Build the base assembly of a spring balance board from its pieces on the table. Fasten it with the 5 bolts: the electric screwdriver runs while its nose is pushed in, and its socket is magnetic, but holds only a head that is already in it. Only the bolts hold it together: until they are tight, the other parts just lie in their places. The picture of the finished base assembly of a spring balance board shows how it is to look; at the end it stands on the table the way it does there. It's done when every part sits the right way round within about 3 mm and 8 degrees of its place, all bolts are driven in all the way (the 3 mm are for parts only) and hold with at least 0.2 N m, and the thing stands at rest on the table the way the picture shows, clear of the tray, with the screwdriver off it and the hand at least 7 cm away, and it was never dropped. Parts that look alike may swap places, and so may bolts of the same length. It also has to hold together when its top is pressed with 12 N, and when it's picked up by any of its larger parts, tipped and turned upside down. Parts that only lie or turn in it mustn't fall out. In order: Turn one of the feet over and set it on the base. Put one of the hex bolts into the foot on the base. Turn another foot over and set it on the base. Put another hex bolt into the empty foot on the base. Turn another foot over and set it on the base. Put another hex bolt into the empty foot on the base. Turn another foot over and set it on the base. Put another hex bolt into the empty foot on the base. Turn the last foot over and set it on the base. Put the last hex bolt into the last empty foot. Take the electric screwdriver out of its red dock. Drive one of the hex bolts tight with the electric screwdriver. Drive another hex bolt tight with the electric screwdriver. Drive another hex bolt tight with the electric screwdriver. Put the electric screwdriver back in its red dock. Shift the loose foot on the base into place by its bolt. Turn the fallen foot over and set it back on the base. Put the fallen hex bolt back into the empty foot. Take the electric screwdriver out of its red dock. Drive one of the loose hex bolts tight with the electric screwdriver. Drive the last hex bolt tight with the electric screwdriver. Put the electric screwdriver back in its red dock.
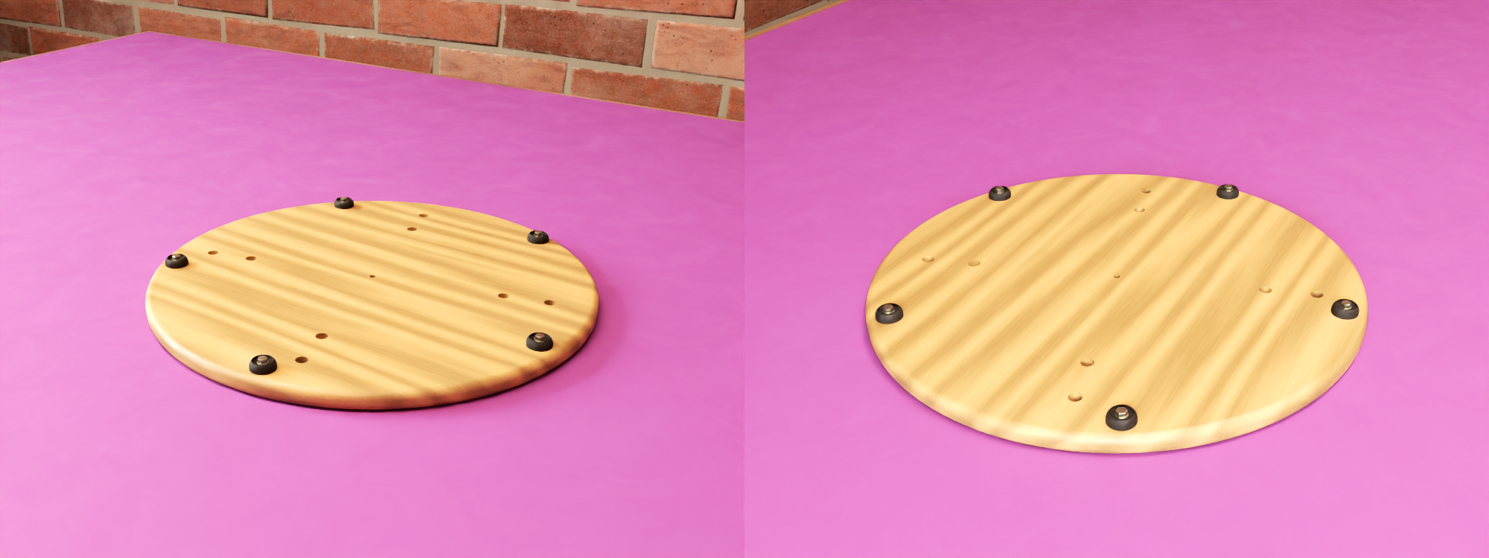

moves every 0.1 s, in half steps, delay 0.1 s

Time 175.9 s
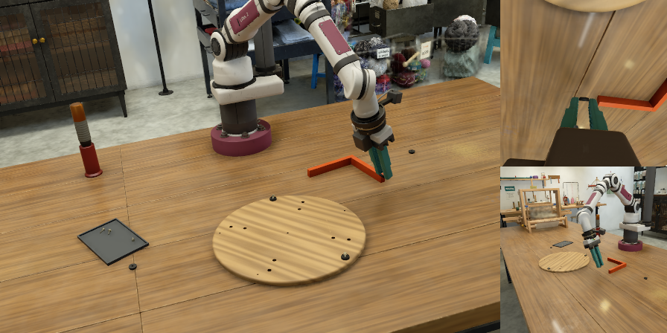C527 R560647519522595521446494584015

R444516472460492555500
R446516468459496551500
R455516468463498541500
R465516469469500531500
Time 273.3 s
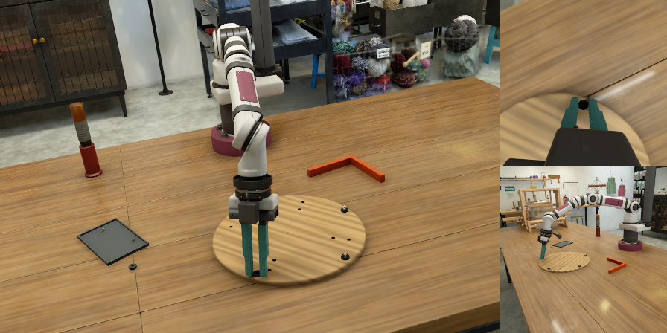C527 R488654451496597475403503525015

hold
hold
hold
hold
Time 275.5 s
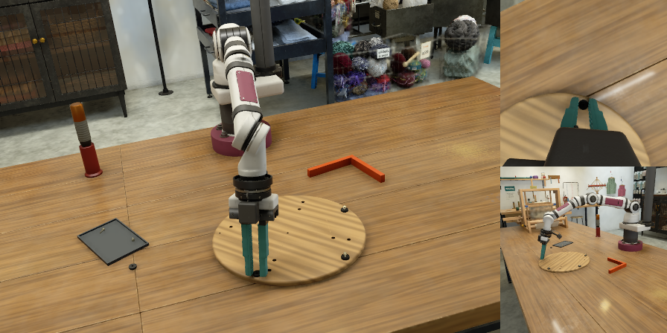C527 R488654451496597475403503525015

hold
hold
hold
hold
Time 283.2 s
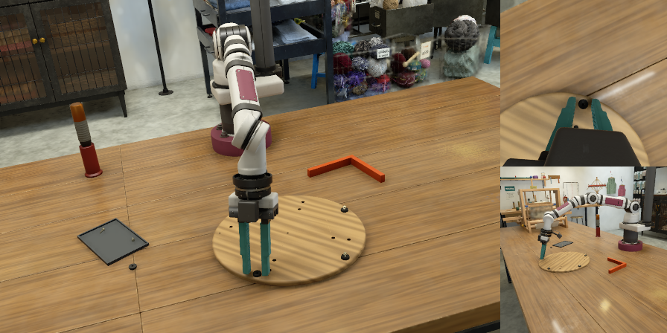C527 R488653451496597475403503525024

R459474517506504500500
R438478528509506499500
R424484537511508498500
R416490547514510497500
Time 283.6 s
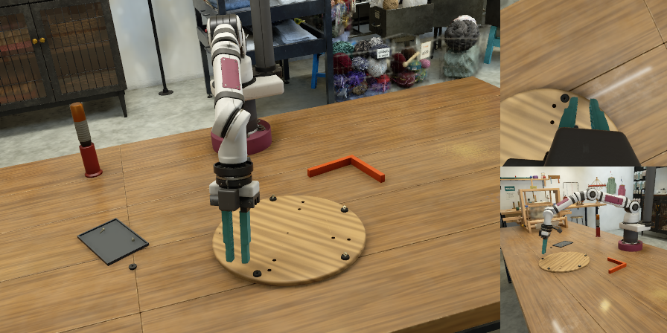C527 R478648455497598480404503529018

R411494554514508497500
R411494558514506497500
R412496561512506496500
R412498562510504495500
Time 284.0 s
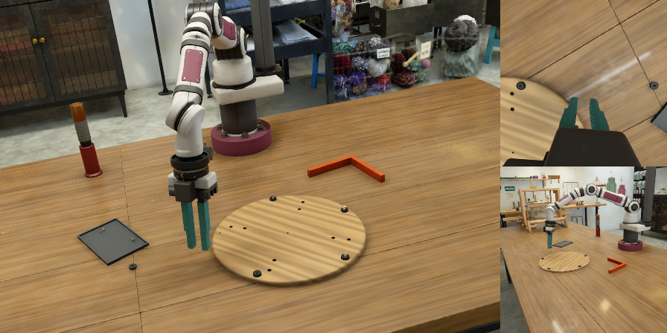C527 R457646468499599489406503534018

R410500562508502497500
R408502561505500498500
R407502558503500497500
R408504555501502498500
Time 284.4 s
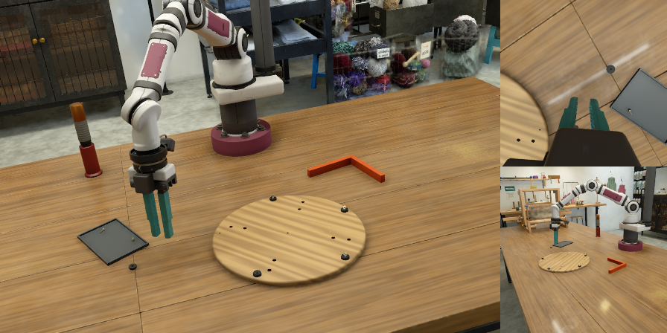C527 R440646479502600492406505535018

R407504552
R409506553499504504500
R411510554499506504500
R417514554499506504500
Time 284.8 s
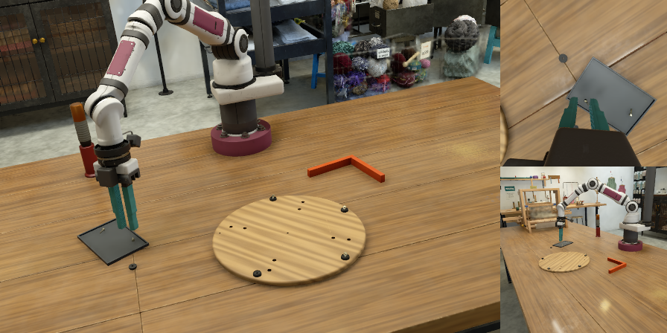C527 R418648491502599490408505538018

R424516552500506504500
R438516545500506504500
R454516536501506503500
R472516523
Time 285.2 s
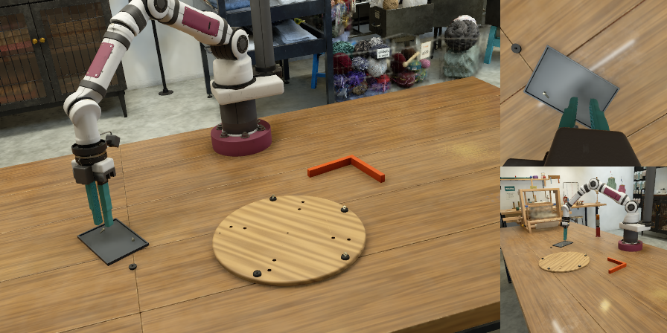C527 R405651500500599490409504541018

R486514514
R493508506499502502500
hold
R500500500
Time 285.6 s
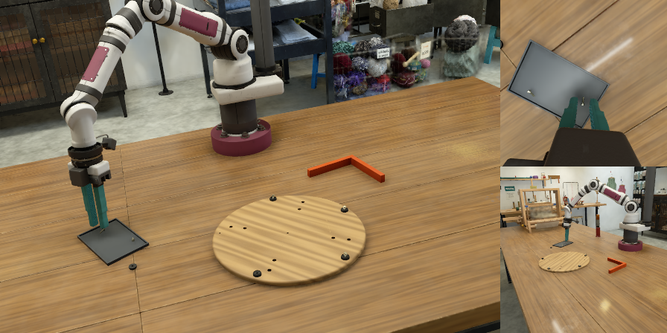C527 R403653503499599490410503543018

hold
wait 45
R500502500500500500492
R502506501500498500500
R502510501
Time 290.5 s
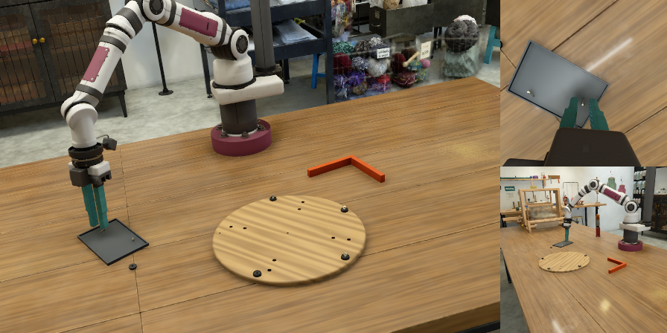C527 R403653503499599490410503543011

R502510501500498500500
R501510503
R501510503500498500500
R499508502
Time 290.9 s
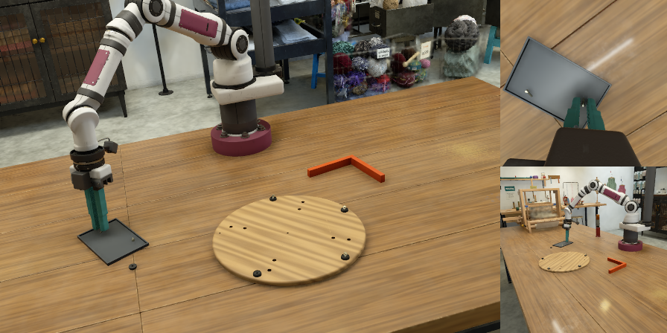C527 R403655503499599490409503542010

R500506500
R501504498
R501504498
R500504500
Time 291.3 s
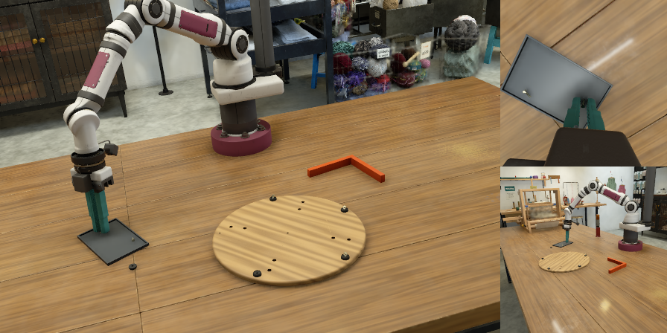C527 R403657503499599490409503541010

R500504500
R500506500
R500508500
R500500500
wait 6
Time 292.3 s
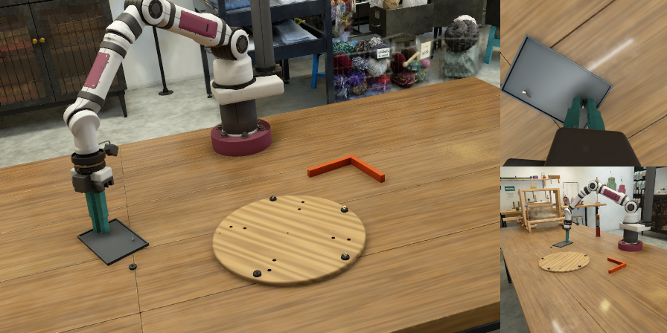C527 R403657503499599490409503541010

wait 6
R500500500500500500490
hold
hold
hold
R501500498
R501498498
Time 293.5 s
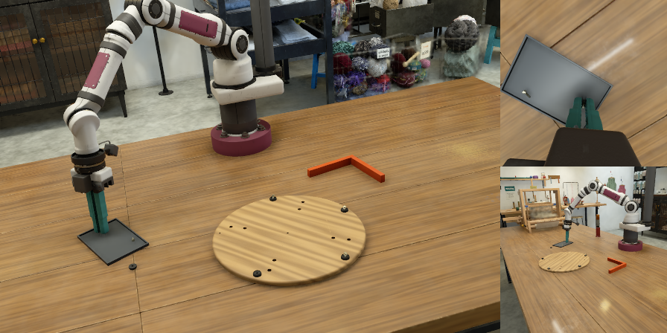C527 R403657503499599490409503541006

R503498497
R504500495
R502500494
R501500496
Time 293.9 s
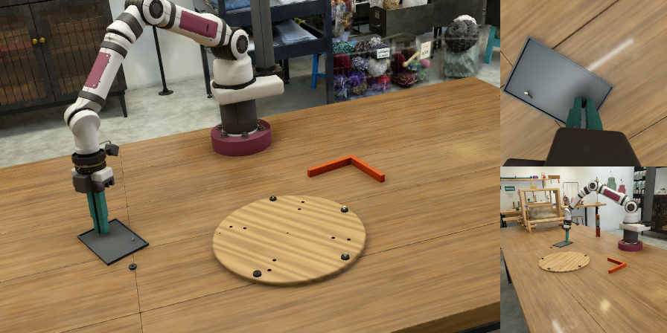C527 R404657502499599490409503541006

R501502498500500500514
R500502500500500500506
R500500500
hold
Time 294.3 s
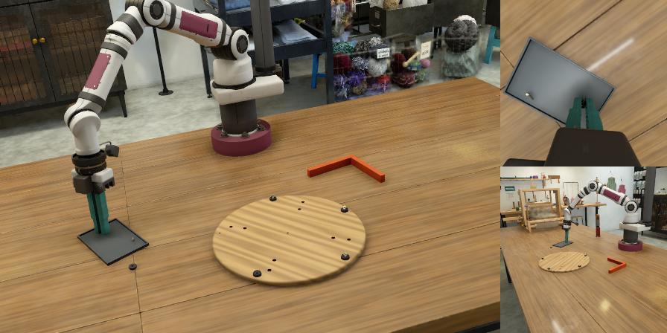C527 R404657502499599490409503541012

R500498500
R500492500
R501488503500500500508
R504484506
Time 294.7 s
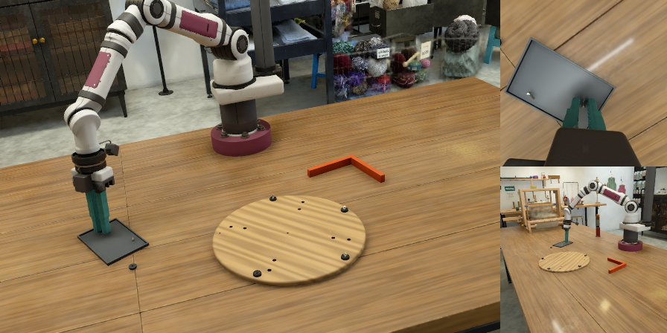C527 R404656502499599490409503541012

R505486510
R505490510
R503496508
hold
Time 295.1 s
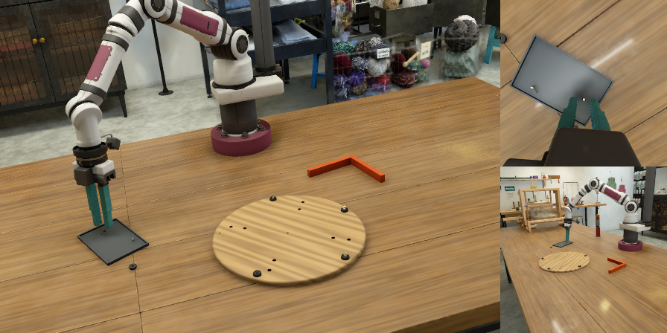C527 R405653504499599489409503541020

hold
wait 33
R500500500500500500493
R500502500
R500506500
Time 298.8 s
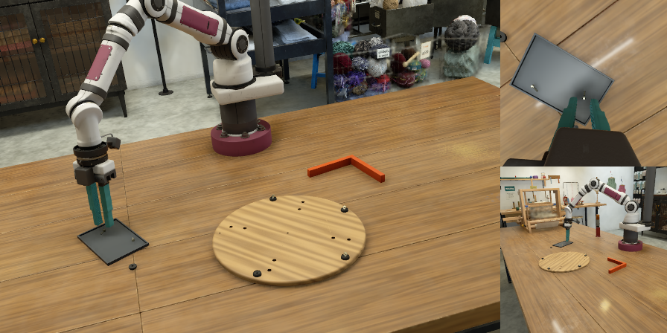C527 R405653504499599490409503541017

R500510500
R500512500
R500510500
R500508500
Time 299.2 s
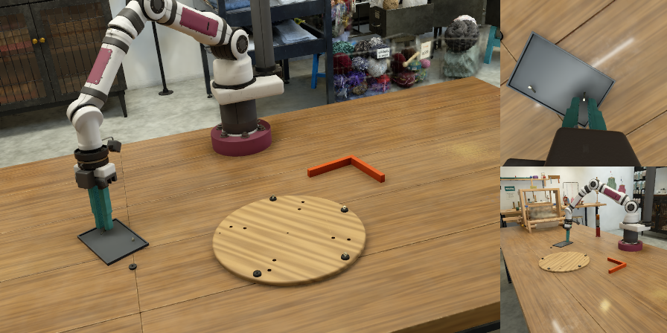C527 R405656504499599490409503541013

R498506499
R498504499
R500504500
R502504501
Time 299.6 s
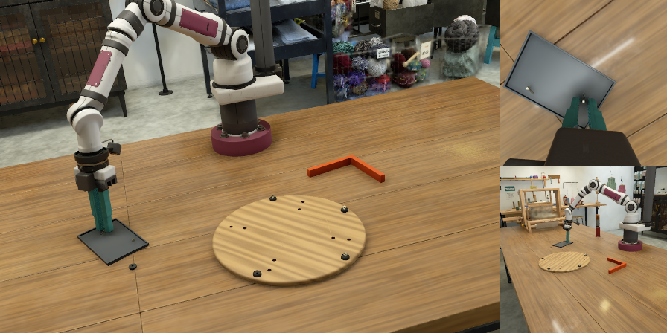C527 R405657504499599490409503541013

R500504500
R500506500
hold
R500500500
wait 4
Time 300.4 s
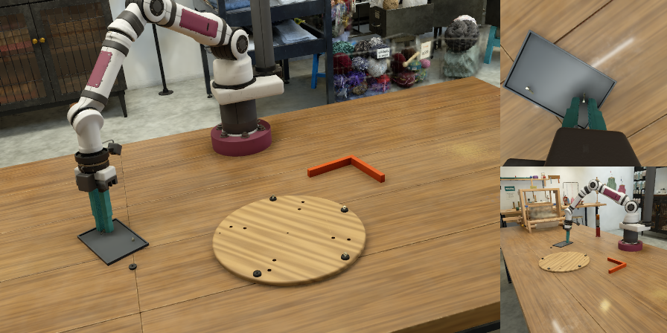C527 R405657504499599490409503541013

hold
R500500500500500500487
hold
R498502499
hold
R500502500
hold
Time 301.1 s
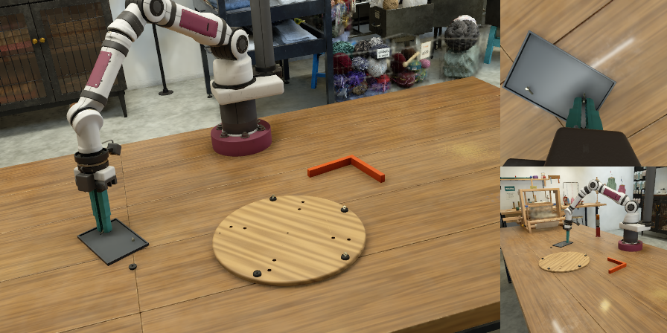C527 R405657504499599490409503541006

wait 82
R503496499501502498500
R506490496499504497500
R518482488497514492500
R533478474495526485500
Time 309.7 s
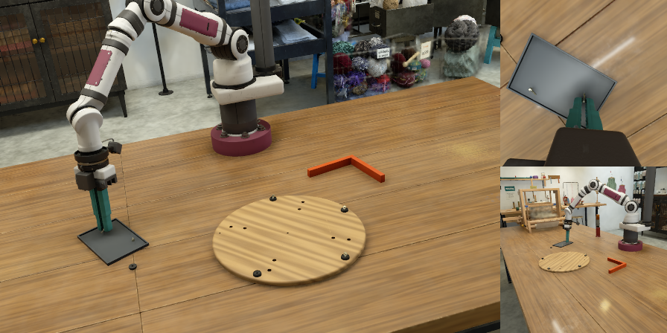C527 R406656503500599489410505544006

R552474460492536476500
R570474447490546464500
R579476438489552457500
R582478437491554451500
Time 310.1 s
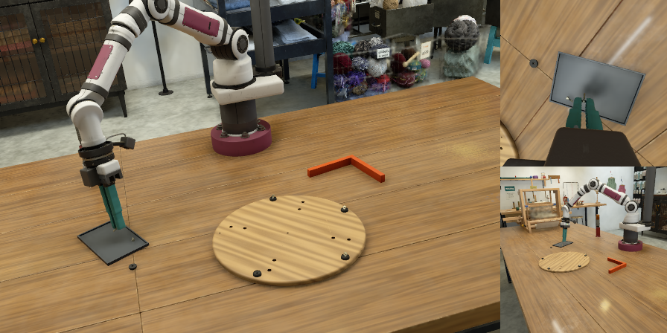C527 R418650494515597482430524567006

R584480438495554447500
R584482438496552443500
R584486438497550441500
R582492437500548438500
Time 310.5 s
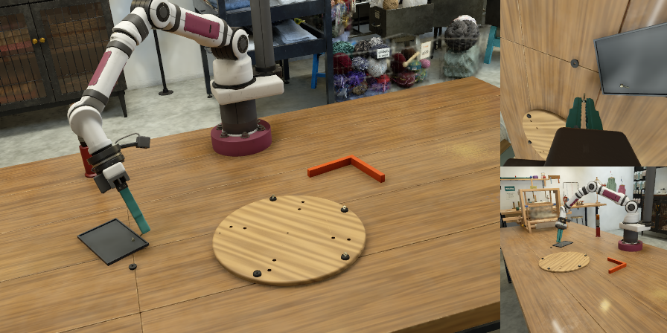C527 R437646479544583467480545587006

R583498435503546437500
R585500436505544436500
R585500436507542436500
R583500435509540437500
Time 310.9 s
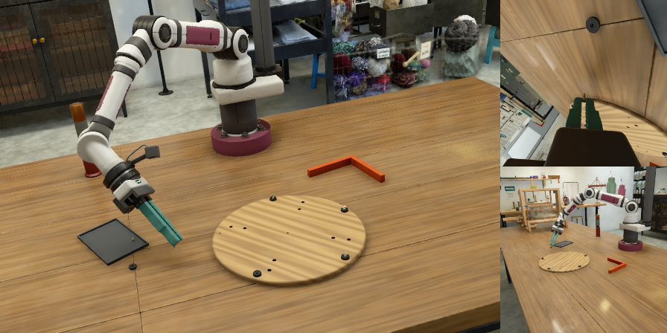C527 R452645467563563455523541588006

R580502437510536440500
R572502440511532442500
R562502449510528450500
R552504460509522459500
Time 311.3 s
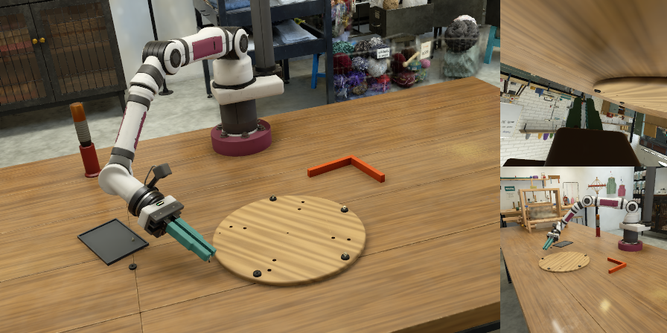C527 R468646454572539443556515581006

R540508475507516471500
R525510486504510484500
R515508495
R505504498501502498500
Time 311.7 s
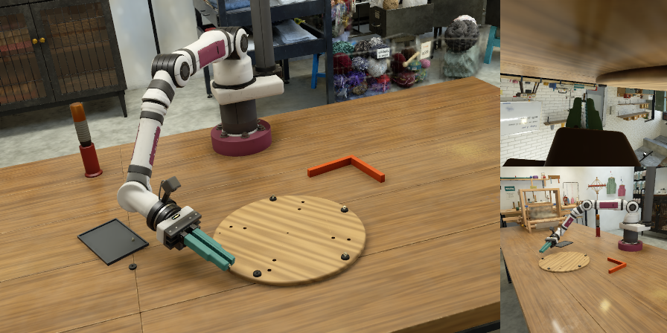C527 R475648450573528437565500576006

hold
hold
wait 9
R506502502
R516502504498498499500
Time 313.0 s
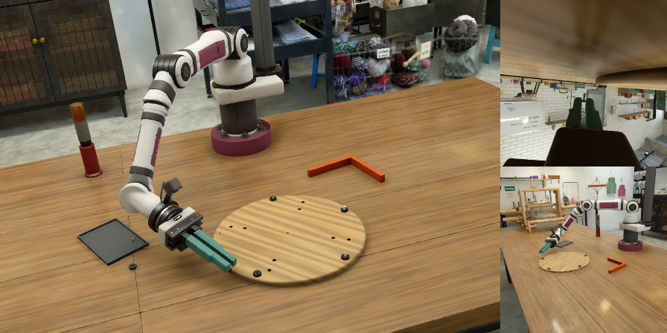C527 R476648450572528437566500575006

R526504504
R535506505
R535504505
R530504505
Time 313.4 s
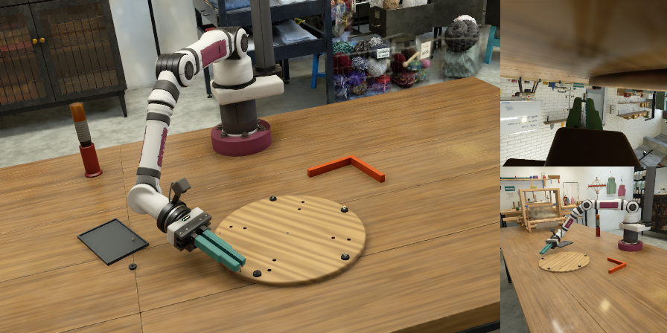C527 R481649450573528437565501576006

R525504503
R518504503
R512506502
R506504500
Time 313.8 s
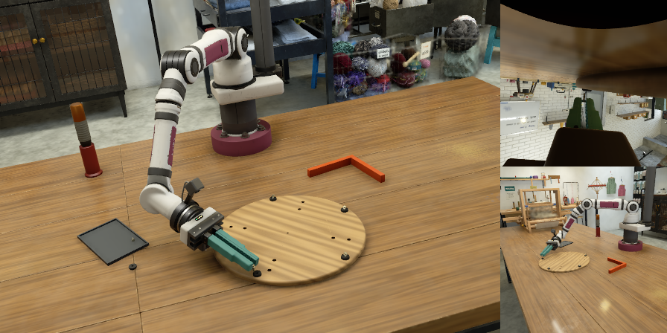C527 R486650451573528437565500576006

R502502501
R502502501
hold
hold
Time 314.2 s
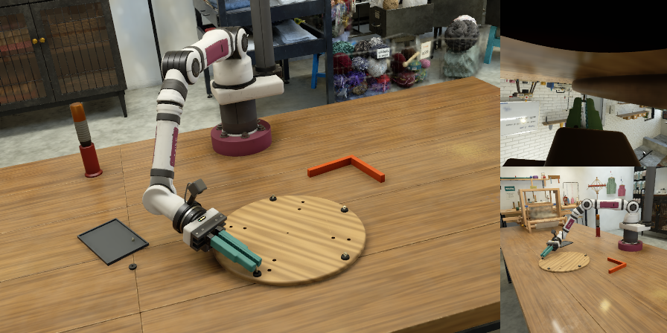C527 R487650451573528437565500576006

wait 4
R498502499499500497500
R498502499500500496500
R498502499500500496500
R500504500
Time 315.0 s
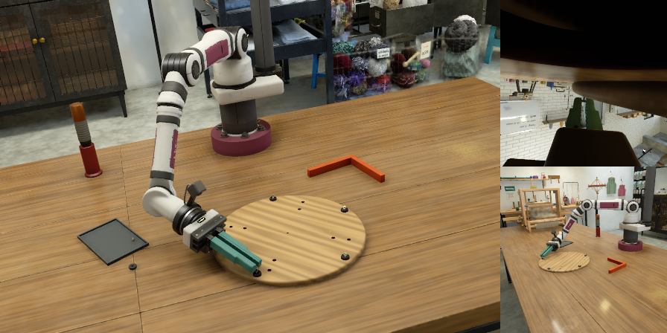C527 R487651451574526437565499576006

hold
hold
hold
R500500500
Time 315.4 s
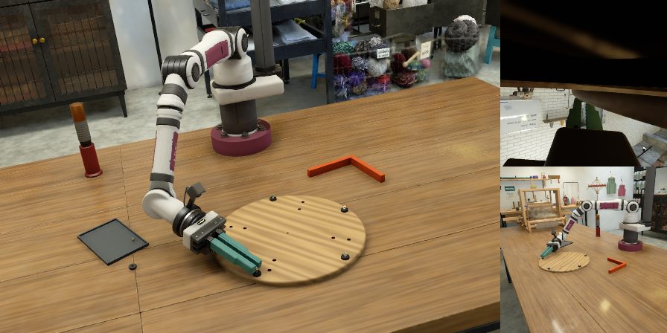C527 R487651451574525437565499576006

R500502500
hold
R500502500
R500504500
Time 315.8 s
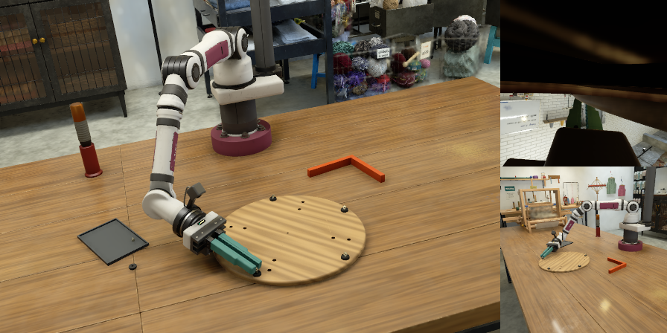C527 R487652451574525437565499576006

hold
hold
hold
hold
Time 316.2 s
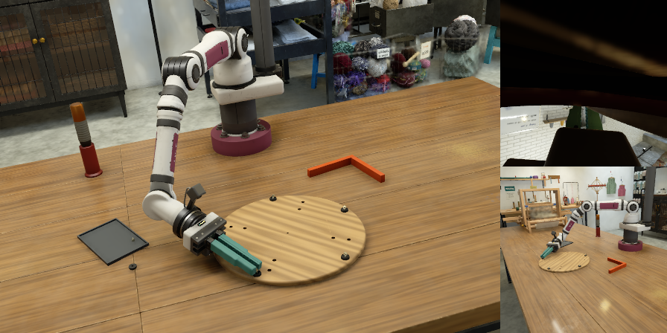C527 R487652451574525437565499576006

hold
hold
hold
hold
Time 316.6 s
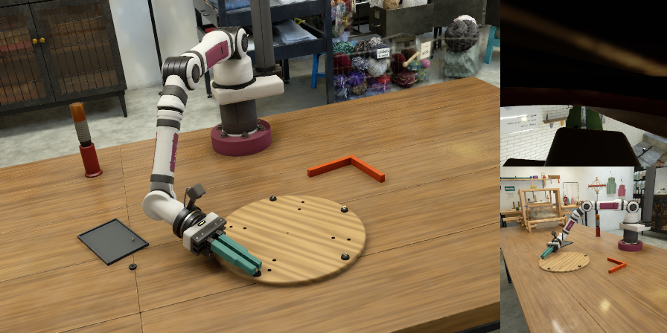C527 R487652451574525437565499576006

hold
hold
hold
hold
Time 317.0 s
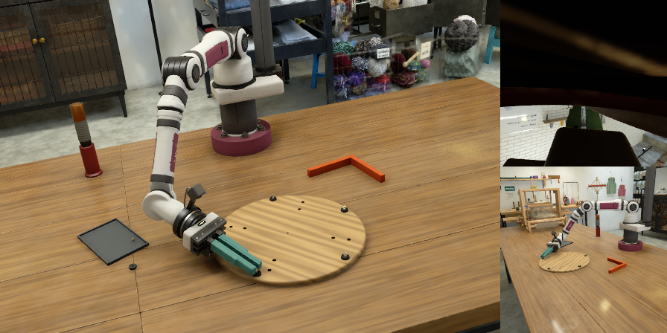C527 R487652451574525437565499576006

hold
hold
hold
hold
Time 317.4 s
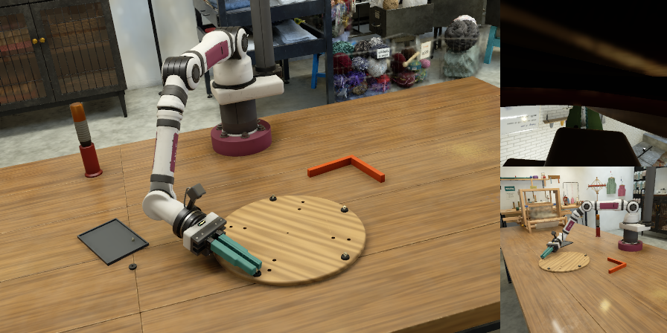C527 R487652451574525437565499576006

hold
hold
hold
hold
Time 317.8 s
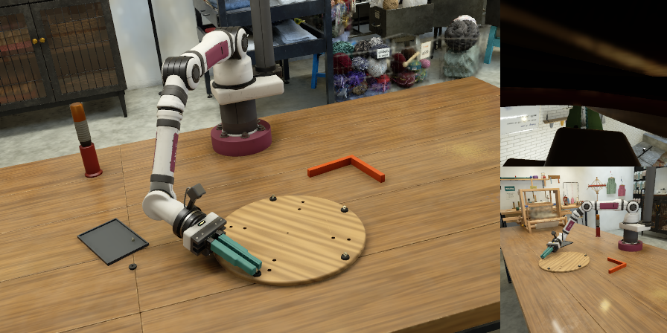C527 R487652451574525437565499576006

hold
hold
hold
hold
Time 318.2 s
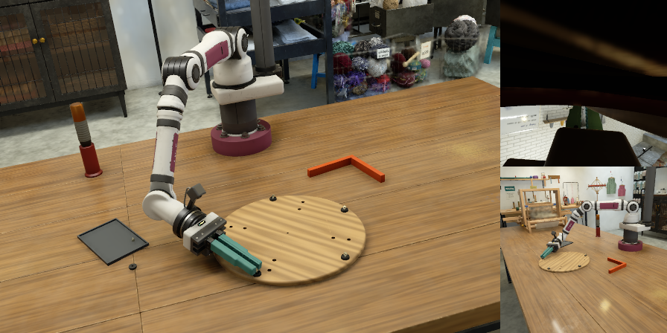C527 R487652451574525437565499576006

hold
hold
hold
hold
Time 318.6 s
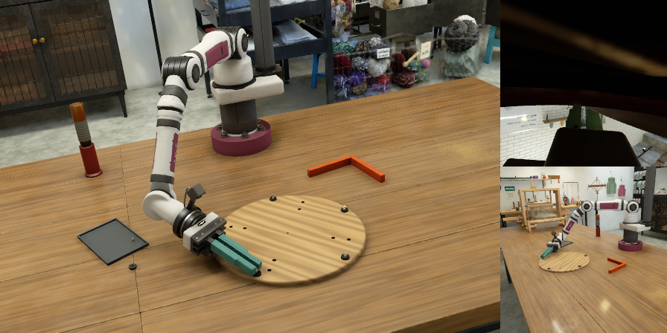C527 R487652451574525437565499576006

hold
hold
hold
hold
